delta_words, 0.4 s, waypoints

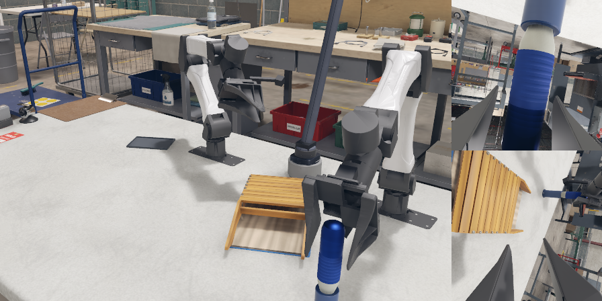R 83 394 1204, 18 51 -84, 28 -85 -45, 39. L 155 442 630, -48 41 -78, 85 0 -53, 66. Camera 618, -1 38 92, 100 2 0

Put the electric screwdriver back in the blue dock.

R right 0 tipaway 0 L right 15 down 3 away 25 tipaway 3 tipright 2
